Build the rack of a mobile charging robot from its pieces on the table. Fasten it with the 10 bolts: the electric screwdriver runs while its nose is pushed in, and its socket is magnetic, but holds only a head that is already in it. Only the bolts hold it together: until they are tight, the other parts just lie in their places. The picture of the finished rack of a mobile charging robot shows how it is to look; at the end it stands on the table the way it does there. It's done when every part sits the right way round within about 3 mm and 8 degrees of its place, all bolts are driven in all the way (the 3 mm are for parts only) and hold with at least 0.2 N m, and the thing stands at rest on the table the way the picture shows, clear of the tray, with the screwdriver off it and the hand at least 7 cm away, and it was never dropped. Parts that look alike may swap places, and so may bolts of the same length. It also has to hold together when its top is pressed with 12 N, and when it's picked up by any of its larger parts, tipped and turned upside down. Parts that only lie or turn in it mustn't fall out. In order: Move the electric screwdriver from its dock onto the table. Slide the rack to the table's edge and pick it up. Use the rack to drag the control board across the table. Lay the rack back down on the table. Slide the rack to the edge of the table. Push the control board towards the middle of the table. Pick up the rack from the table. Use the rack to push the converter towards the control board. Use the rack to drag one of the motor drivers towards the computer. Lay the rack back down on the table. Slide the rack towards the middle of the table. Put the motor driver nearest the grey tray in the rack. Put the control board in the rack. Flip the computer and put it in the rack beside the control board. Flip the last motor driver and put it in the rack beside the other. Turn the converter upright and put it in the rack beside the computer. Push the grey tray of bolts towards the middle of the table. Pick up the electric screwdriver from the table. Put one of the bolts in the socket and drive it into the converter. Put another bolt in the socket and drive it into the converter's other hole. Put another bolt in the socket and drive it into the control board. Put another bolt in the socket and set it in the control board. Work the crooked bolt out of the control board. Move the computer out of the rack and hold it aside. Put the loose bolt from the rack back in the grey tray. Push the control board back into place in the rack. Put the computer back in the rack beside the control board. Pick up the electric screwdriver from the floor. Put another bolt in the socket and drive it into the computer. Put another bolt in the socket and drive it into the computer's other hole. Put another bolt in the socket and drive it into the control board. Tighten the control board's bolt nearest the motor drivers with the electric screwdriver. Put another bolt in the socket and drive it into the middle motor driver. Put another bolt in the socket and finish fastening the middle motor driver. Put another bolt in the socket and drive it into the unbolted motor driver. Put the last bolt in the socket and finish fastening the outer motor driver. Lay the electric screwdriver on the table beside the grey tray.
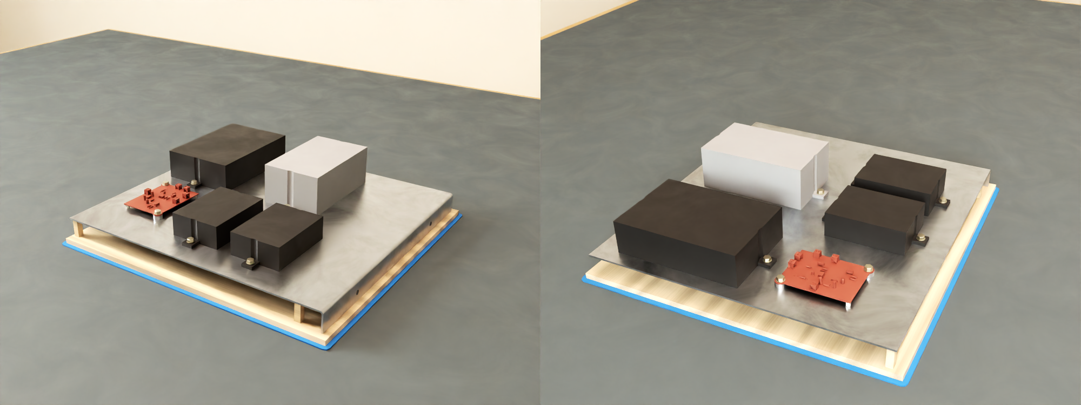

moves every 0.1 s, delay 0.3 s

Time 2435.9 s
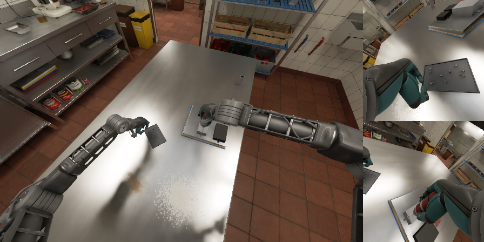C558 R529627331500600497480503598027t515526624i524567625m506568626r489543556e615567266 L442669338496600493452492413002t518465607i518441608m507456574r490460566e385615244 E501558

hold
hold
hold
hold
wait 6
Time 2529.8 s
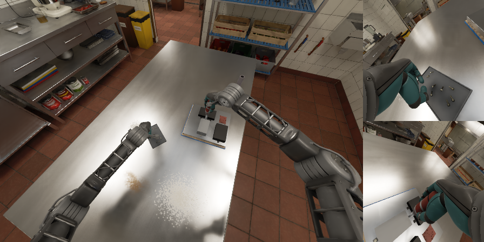C558 R539636357500600495480505598027t516526624i525567625m506568626r489543556e605594268 L451670333500600502515502401002t517466607i518441608m506456574r490460566e400632236 E501558

R501499499
R500499499
R499499499
R498499500
R498499501
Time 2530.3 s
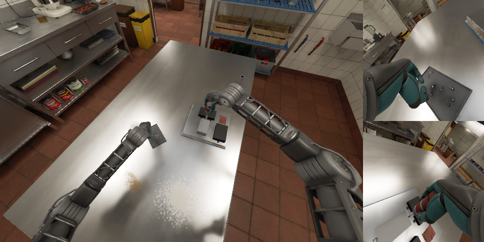C558 R539636357500600495480505598027t515526624i525567625m506569626r489543556e605594268 L452669333500600502515502401002t517466607i518441608m506456574r490460566e400632236 E501558

hold
R499498502
R500499502t504531489
R501499502
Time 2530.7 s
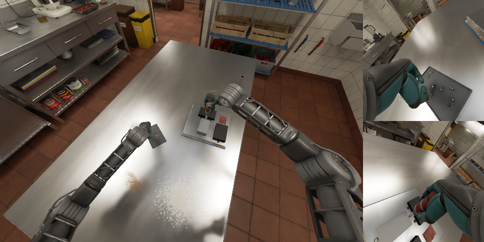C558 R539636357500600495480505598027t515526624i525567625m506569626r489543556e605594268 L451669333500600502515502401002t517466607i518441608m506456574r490460566e400632236 E501558

R502499501i497483495
R502499500
R501499499t504531488
hold
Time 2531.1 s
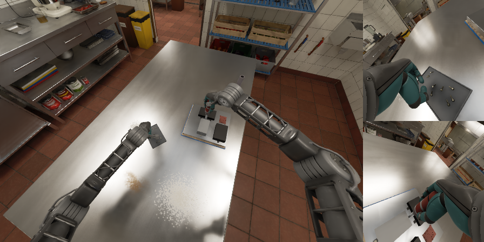C558 R539636357500600495480505598027t515526624i525567625m506569626r489543556e605594268 L451669333500600502515502401002t517466607i518441608m506456574r490460566e400632236 E501558

R500499499
R499499499
hold
R498499501
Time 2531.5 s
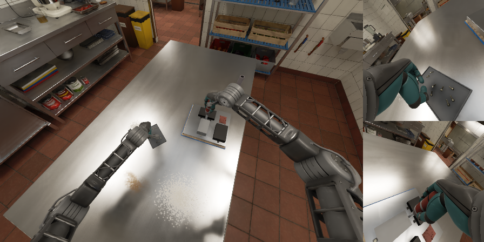C558 R539636357500600495480505598027t515526624i524567625m506569626r489543556e605594268 L452670333500600502515502401002t517466607i518441608m506456574r490460566e400632236 E501558

hold
R499499502
hold
R501499501
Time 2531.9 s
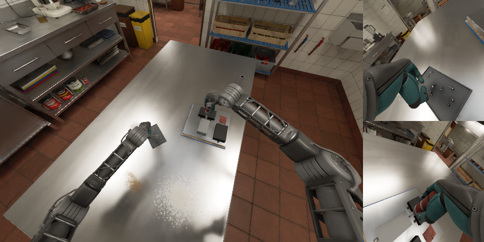C558 R539636357500600495480505598027t515526624i524567625m506569626r489543556e605594268 L452670333500600502515502401002t517466607i518441608m506456574r490460566e400632236 E501558

R502499501
Ri497483494
R501499500
R501499499
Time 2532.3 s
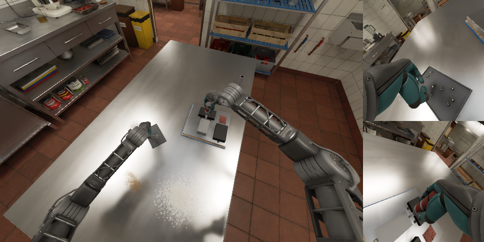C558 R539636357500600495480505598027t515526624i524567625m506568626r489543556e605594268 L452670333500600502515502401002t517466607i518441608m506456574r490460566e400632236 E501558

R500499499
hold
R499499500t503531488
R499499500
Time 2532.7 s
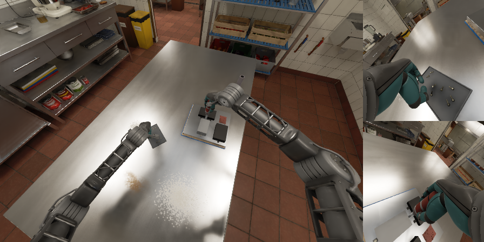C558 R539636357500600495480505598027t515526624i524568625m506568626r489543556e605594268 L451669333500600502515502401002t517466607i518441608m506456574r490460566e400632236 E501558

R499499501
hold
R500499502
R501499501
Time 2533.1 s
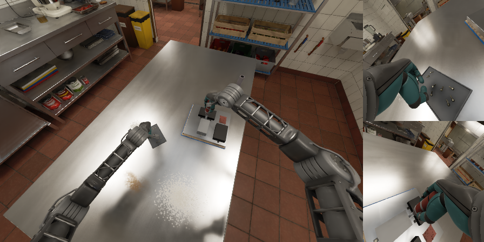C558 R539637357500600495480505598027t515526624i524567625m506569626r489543556e605594268 L452669333500600502515502401002t517466607i518441608m506456574r490460566e400632236 E501558

hold
R501499500
R500500500
hold
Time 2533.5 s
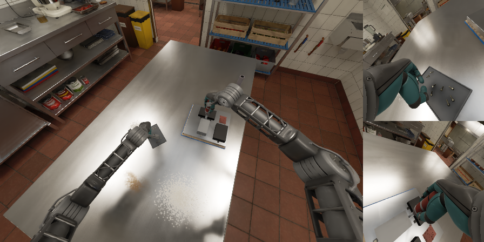C558 R539637357500600495480505598027t515526624i524567625m506568626r489543556e605594268 L451669333500600502515502401002t517466607i518441608m506456574r490460566e400632236 E501558

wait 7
R500499500
R500500500
hold
Rt502531489
hold
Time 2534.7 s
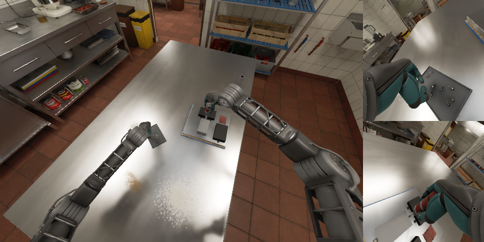C558 R539637357500600495480505598027t515526624i524567625m506568626r489543556e605594268 L452670333500600502515502401002t517466607i518441608m506456574r490460566e400632236 E501558

hold
Rt503531488
hold
hold
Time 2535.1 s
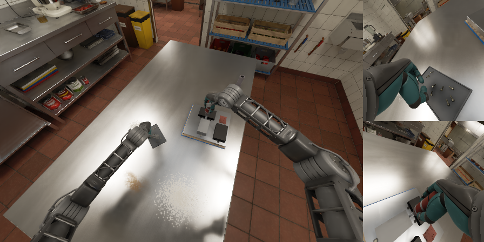C558 R539637357500600495480505598027t515526624i524567625m506569626r489543556e605594268 L451669333500600502515502401002t517466607i518441608m506456574r490460566e400632236 E501558

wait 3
R500501500
R500504500
R500506500
R500507500
L500500500
hold
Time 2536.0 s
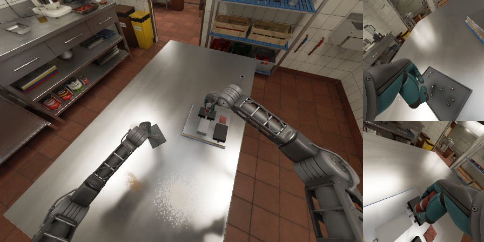C558 R539638357500600495480505598027t514526624i524567625m506569626r489543556e605595268 L452669334500600502515502401002t517466607i518441608m506456574r490460566e400632236 E501558

R501505499
hold
R500505499
R500505499
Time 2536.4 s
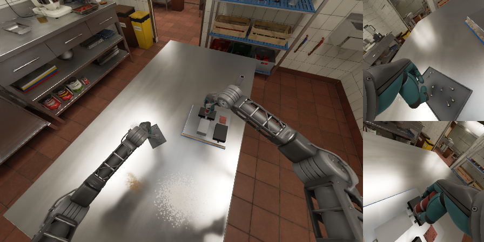C558 R539639357500600495480505598027t514526624i524567625m506568626r489543556e605595267 L452670334500600502515502401002t517466607i518441608m506456574r490460566e400632236 E501558

R500506499t504531489
hold
hold
hold
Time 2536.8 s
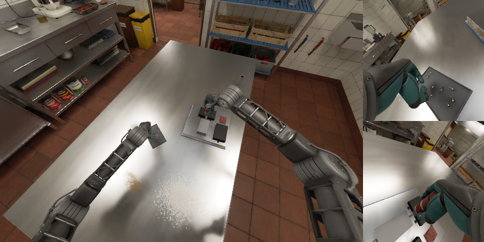C558 R539639357500600495480505598027t514526624i524567625m506568626r489543556e605595267 L452669334500600502515502401002t517466607i518441608m506456574r490460566e400632236 E501558

hold
R500506499
hold
Rt505531488
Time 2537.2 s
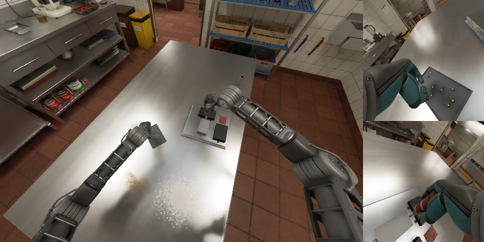C558 R539639357500600495480505598027t514526624i524567625m506568626r489543556e605595267 L452669334500600502515502401002t517466607i518441608m506456574r490460566e400632236 E501558

hold
hold
hold
R500506499
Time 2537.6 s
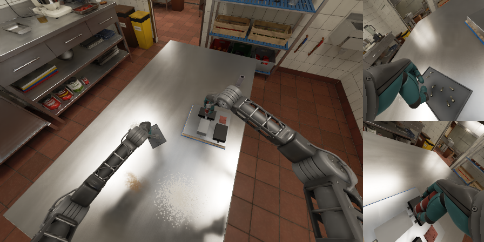C558 R539639357500600495480505598027t514526624i524567625m506568626r489543556e605595267 L452669334500600502515502401002t517466607i518441608m506456574r490460566e400632236 E501558

hold
hold
hold
R500506498
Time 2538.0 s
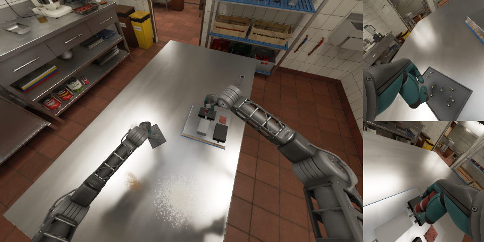C558 R539639357500600495480505598027t515526624i524567625m506568626r489543556e605595267 L452669334500600502515502401002t517466607i518441608m506456574r490460566e400632236 E501558

hold
hold
hold
hold
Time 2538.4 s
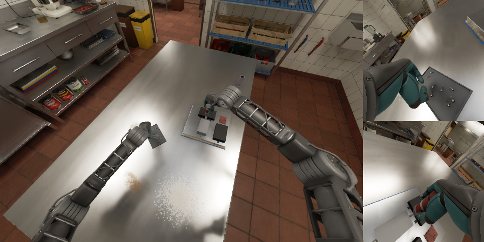C558 R539640357500600495480505598027t515526624i524567625m506568626r489543556e604595267 L452669334500600502515502401002t517466607i518441608m506456574r490460566e400632236 E501558

R501506499
hold
hold
R501506499t511532489i497486496
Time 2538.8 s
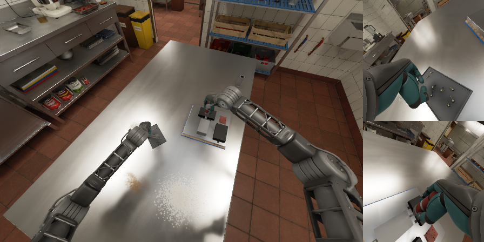C558 R539640357500600495480505598027t515526624i524567625m506568626r489543556e605596267 L452669334500600502515502401002t517466607i518441608m506456574r490460566e400632236 E501558

Rt513532489i497487496
Rt507532488m500487495
Rt505533488i497485495
R500506498t504532488
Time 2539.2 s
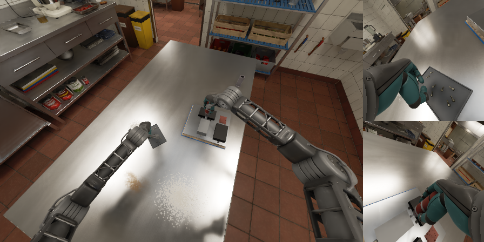C558 R539640357499600495480505598027t513525624i524566625m506568625r489543556e605596267 L452669334500600502515502401002t517466607i518441608m506456574r490460566e400632236 E501558

hold
Rt503532489e471557486
hold
Rt502526492i499487496m500490497
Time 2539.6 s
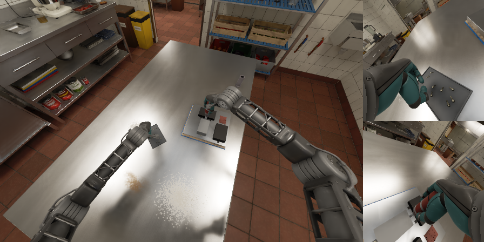C558 R539640357500600495480505598027t516525624i523567625m506567625r489543556e605596267 L452669334500600502515502401002t517466607i518441608m506456574r490460566e400632236 E501558

R502504498t502510498i500495499m500496499
R502500499t507499501i499502501m499499500
R501498499t508498501i499505501m499502500
R498496498t506498500i499505500m500503500
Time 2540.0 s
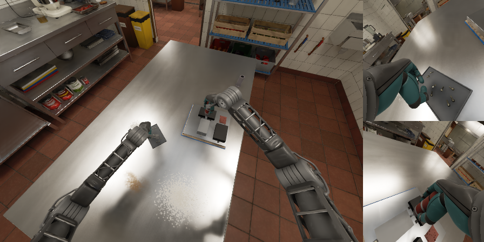C558 R538640357499600495480505598027t509525624i523565625m507568625r489543556e597609264 L451669333500600501515502401002t517466607i518441608m506456574r490460566e400632236 E501558

R497496499
Ri500501500
R501502500t500499500r500499501
R500506499r500499504
